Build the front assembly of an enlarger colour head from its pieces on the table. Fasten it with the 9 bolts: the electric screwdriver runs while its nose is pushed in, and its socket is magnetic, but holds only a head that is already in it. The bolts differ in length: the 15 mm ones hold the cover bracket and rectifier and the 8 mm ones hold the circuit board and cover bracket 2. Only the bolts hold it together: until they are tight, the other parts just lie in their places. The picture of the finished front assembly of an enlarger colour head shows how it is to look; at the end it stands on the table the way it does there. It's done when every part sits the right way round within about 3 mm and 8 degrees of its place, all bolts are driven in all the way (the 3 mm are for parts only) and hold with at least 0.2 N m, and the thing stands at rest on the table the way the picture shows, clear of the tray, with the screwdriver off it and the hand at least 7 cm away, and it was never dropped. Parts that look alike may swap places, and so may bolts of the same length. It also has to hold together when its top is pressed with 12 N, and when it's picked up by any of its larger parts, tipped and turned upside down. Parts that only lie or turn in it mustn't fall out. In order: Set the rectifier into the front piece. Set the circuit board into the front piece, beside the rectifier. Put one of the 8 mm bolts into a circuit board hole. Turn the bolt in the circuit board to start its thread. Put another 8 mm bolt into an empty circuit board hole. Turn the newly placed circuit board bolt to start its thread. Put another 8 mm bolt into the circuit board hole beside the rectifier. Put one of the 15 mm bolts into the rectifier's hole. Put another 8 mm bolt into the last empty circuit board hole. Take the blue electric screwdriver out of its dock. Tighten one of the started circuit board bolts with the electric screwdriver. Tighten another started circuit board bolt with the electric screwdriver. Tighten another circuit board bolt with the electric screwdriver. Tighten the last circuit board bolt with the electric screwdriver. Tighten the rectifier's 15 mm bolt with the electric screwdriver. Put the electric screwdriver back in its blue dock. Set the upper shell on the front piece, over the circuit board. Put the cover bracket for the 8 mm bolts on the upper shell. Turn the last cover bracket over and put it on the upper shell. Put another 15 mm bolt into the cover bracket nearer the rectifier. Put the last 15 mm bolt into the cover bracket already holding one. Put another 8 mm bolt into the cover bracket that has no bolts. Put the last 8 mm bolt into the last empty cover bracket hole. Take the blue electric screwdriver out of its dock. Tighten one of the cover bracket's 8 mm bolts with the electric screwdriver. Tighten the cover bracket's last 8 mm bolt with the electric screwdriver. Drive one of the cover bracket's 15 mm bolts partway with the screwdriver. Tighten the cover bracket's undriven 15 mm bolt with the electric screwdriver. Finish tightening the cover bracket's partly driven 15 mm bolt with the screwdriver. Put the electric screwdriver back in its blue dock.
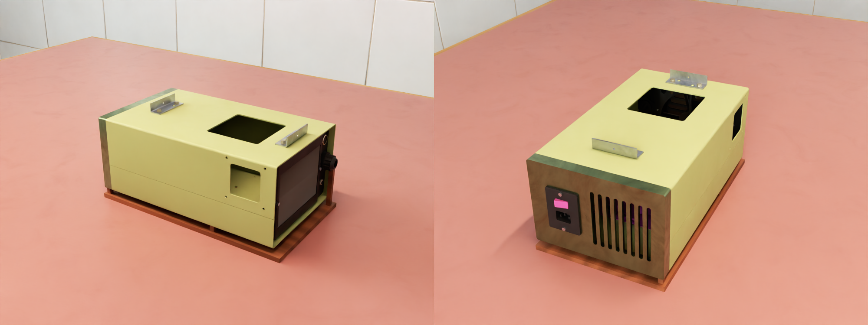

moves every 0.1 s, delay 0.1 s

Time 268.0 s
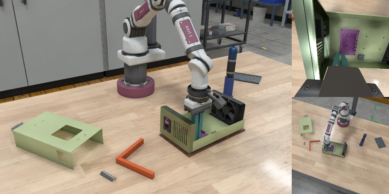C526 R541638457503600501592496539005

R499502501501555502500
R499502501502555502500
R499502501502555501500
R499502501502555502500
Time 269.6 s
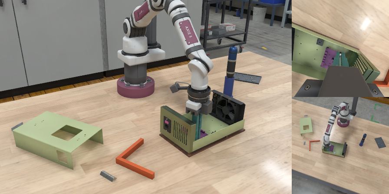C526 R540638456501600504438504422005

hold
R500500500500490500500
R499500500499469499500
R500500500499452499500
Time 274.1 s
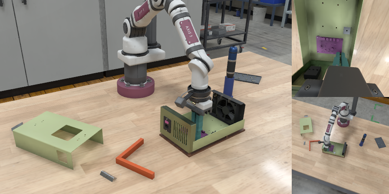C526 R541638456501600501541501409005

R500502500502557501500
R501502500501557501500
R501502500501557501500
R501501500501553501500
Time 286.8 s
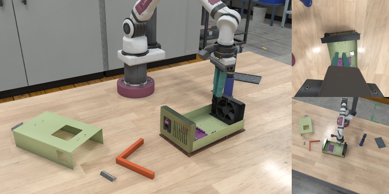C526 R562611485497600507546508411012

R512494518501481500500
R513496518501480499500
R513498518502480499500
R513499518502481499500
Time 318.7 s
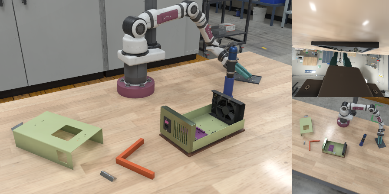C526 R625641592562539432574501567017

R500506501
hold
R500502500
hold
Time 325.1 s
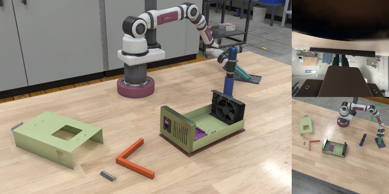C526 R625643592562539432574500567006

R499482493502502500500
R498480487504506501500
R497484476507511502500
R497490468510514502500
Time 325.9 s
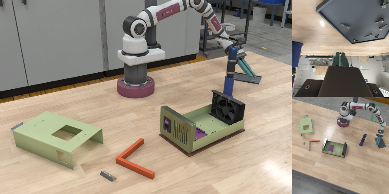C526 R623633574542555428589492545006

R494493464511516501500
R494494465511516501500
R494494465512515501500
R493494465512515501500
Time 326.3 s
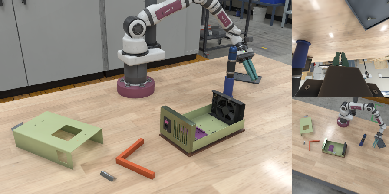C526 R621631559525567430597488523006

R492495464512515501500
R493495464511516501500
R491495463511516500500
R489494463511515500500
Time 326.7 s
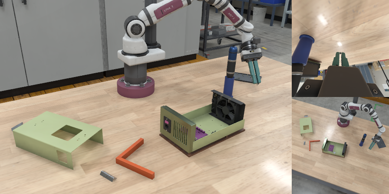C526 R618629544510579439599487499006

R486494462511515499500
R484494462511516499500
R480494464511516499500
R476494468510516499500
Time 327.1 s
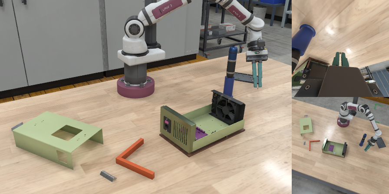C526 R612626529499588452596487475006

R471495474510516498500
R466495480510516497500
R460495488509516497500
R455496496509517498500
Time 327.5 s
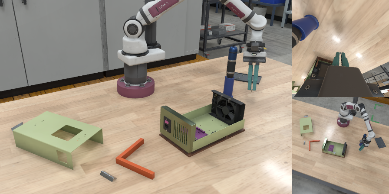C526 R600624519494594467587489453006

R451497503508517499500
R448498506508517499500
R447499506507518498500
R448501504506518498500
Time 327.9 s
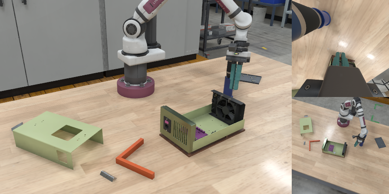C526 R580623519492597479573492432006

R451502501505519499500
R456503496504519499500
R461503490503519498500
R465502484502518498500
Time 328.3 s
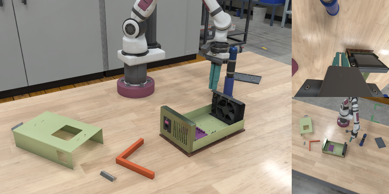C526 R561623519492599488552494415006

R468502477501518497500
R472502472500519497500
R475501466500519496500
R476500461499518496500
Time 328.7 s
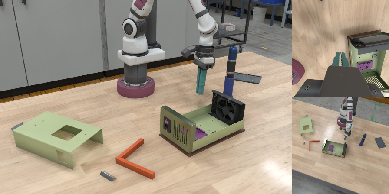C526 R549624509495600493527494404006

R475500459499518496500
R474501459500518496500
R476501459501518494500
R478501460501518493500
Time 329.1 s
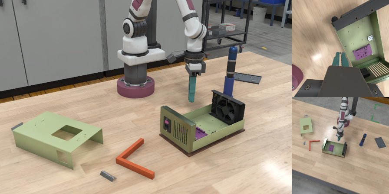C526 R539624492501600495502495400006

R480500461501517493500
R481502462502516494500
R484507469501513495500
R488514478500510497500
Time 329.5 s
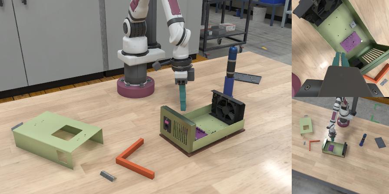C526 R531625477510599497478500403006

R493520488500506498500
R496523495
R498520498
R500516500
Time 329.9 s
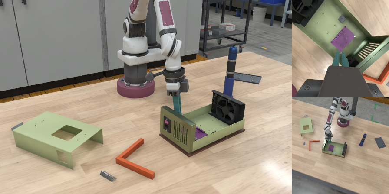C526 R528633472512599497471501404006

R501509500
hold
hold
hold
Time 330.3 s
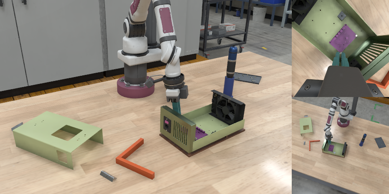C526 R528636472512599497471500404006

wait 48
R500502499
R501503499
hold
hold
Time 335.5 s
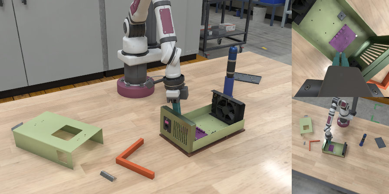C526 R528637472512599497471500404006

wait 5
R500500500500501502500
R500500500501501504500
R500501500
R500502500
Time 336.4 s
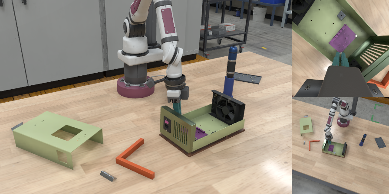C526 R528637472509600497470500405006

R500502500
R500502500
R500502500
R500502500
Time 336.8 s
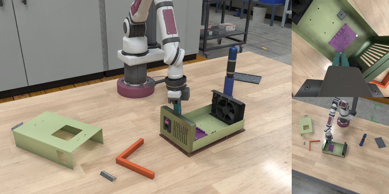C526 R528638472509600498470500405006

hold
hold
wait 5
R500500500500500499500
R500500500499500498500
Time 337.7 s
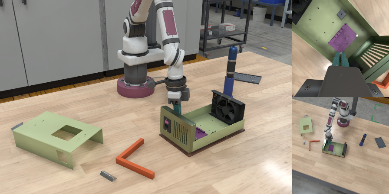C526 R528638472509600498470500405006

R500500500499500498500
R500500501499500498500
R500500500500499498500
R500500500
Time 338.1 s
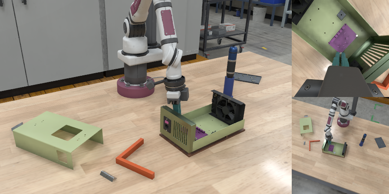C526 R528638472512599496470500405006

R500500500500500500500
hold
hold
hold
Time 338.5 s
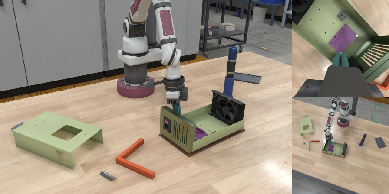C526 R528638472512599496471500404006

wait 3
R500500500500500499500
R500501500500499498500
hold
R500501500
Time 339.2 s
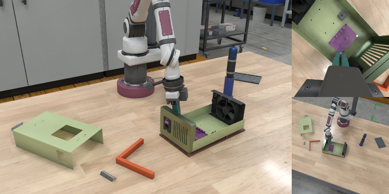C526 R528638472514599496471501404006

R500501500
R500502500
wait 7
R500501500499500500500
hold
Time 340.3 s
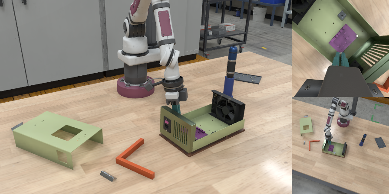C526 R528638472514599496471500404006

R500501500500500499500
hold
R500501500501500500500
R500501500501500502500
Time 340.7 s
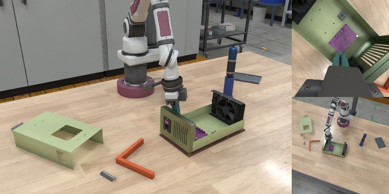C526 R528638472515599496471501404006

hold
R499502500499500502500
hold
R500502500498500500500
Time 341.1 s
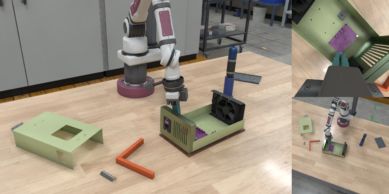C526 R528638472513599496471500404006

hold
R500501500500500499500
R500501500501500499500
R500501500501500499500
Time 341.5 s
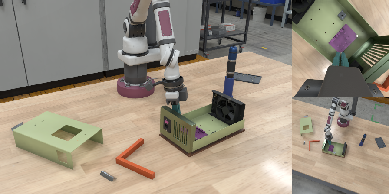C526 R528638472514599496471500404006

hold
R500501500500500501500
hold
hold
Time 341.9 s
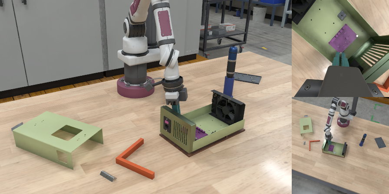C526 R528638472514599496471500404006

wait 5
R500501500500500500515
R500501500500500500506
hold
hold
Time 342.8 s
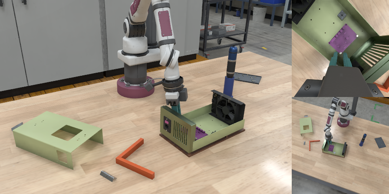C526 R528639472514599496471500404021

hold
hold
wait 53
R501500500501500503500
R502499500502500507500
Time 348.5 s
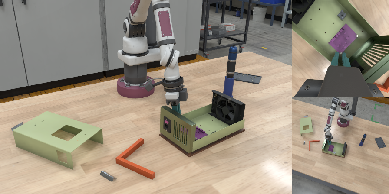C526 R528639472513599496471500404012

R502498499503500510500
R502499499503499511500
R502499499502486508500
R501500500501466504500
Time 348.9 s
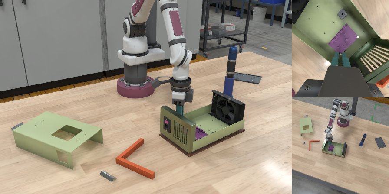C526 R529638472499600500478500402012

R500500500500452501500
R500500500500448500500
R500500500500448500500
R500500500500449500500
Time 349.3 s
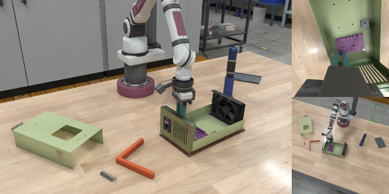C526 R529638472499600500546501411012

R500500500500449500500
R501500500500448499500
R501500499500448499500
R500500499500449500500
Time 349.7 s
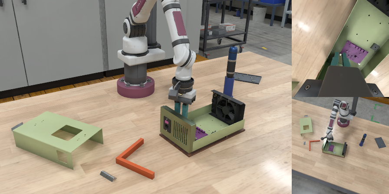C526 R530638473500600500594500465012

R499500500500463500500
R500500500500482500500
hold
hold
